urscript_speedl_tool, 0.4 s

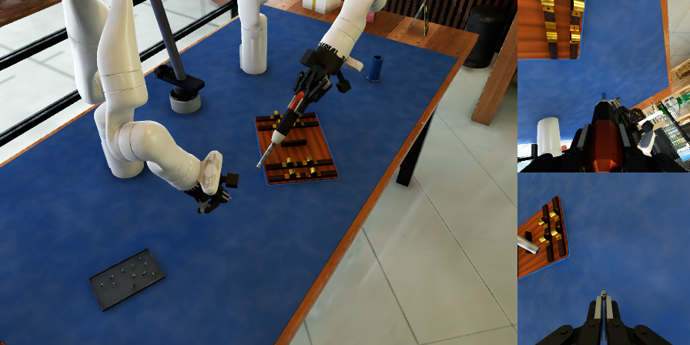R -89 748 694, 40 84 36, -12 44 -89, 2. L 100 612 875, -53 69 -49, 36 -34 -87, 30. Camera 1617, 0 70 72, 100 0 0

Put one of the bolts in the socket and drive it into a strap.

speedl(in_tool([0.028, -0.037, 0.035, 0.07, 0.08, -0.95]), a=5) # right
rq_move(252) # right
speedl(in_tool([0.000, 0.000, 0.000, 0.00, 0.00, 0.00]), a=5) # left
rq_move(254) # left
